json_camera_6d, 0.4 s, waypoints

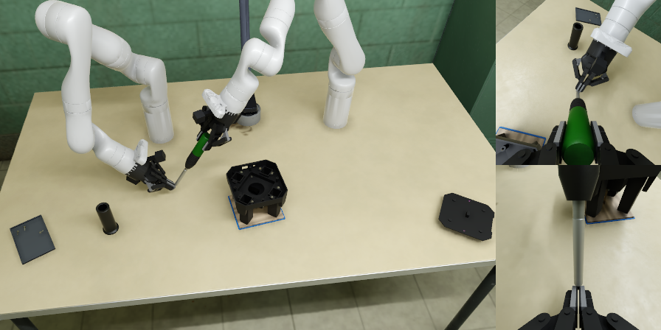R -254 60 1395, 66 45 60, 11 73 -68, 2. L -122 -74 1273, -51 63 59, -50 -77 39, 31. Camera 1121, -1 -68 -73
{"right": {"position": [-0.254, 0.060, 1.395], "rotation": [0.740, -0.518, -0.430, 0.113, 0.725, -0.679], "gripper": 0.002}, "left": {"position": [-0.122, -0.074, 1.273], "rotation": [-0.700, 0.099, -0.707, -0.501, -0.774, 0.387], "gripper": 0.031}}

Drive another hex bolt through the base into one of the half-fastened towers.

{"right": {"position": [-0.253, 0.060, 1.395], "rotation": [0.738, -0.519, -0.431, 0.113, 0.725, -0.679], "gripper": 0.017}, "left": {"position": [-0.122, -0.074, 1.273], "rotation": [-0.698, 0.099, -0.709, -0.503, -0.773, 0.387], "gripper": 0.021}}
